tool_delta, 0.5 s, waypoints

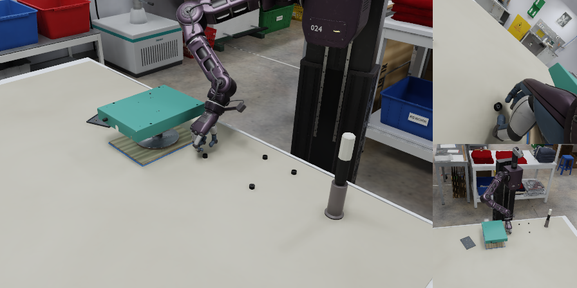R -27 684 1109, 4 100 -4, -71 0 -70, 16, tips 14 20 90, 14 59 92, 5 36 63, -8 34 56, -18 33 50. Base. Camera 705, 0 51 86, 100 -1 0

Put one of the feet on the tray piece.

R504510519500495500501t500499500i500500499m500500499r500500500l500499500 B500500500
